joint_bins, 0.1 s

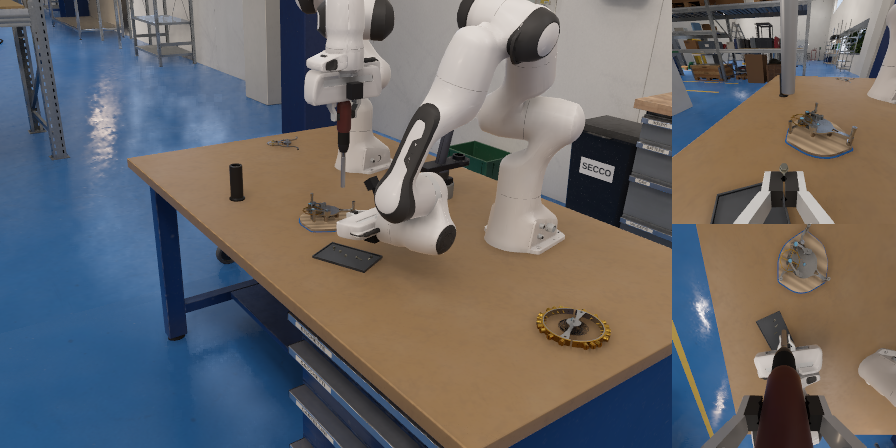R joints 7 25 52 93 -20 72 -28, 464 144 347, -1 0 -100, -100 -2 1, 35. L joints -29 29 24 145 90 72 8, 459 190 102, 18 -98 -11, -98 -18 0, 2. Camera 1313 1358 713, -52 -76 -40, -83 56 2

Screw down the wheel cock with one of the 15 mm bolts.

135 135 125 121 125 129 134 0 128 128 128 128 128 128 128 0
